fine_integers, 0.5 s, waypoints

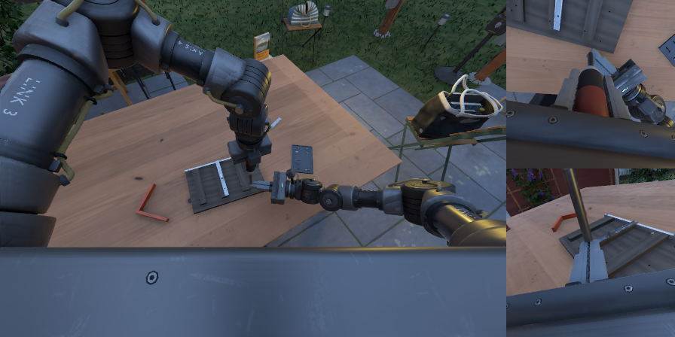R 426 -1 91, 17 98 -10, 98 -17 0, 2. L 429 9 225, 0 0 -100, 35 -94 0, 32. Base. Head 0 60. Camera 117 0 750, 50 0 -87, 0 -100 0
42623,-89,9145,-14176,-11859,-12775,161,42912,852,22464,-30904,-5558,29,3178,0,0,0,-15,10476

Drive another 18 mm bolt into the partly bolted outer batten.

42624,-45,9367,-14095,-11813,-12825,0,42918,918,22789,-30940,-5551,34,1040,-8,-2,0,5,10464
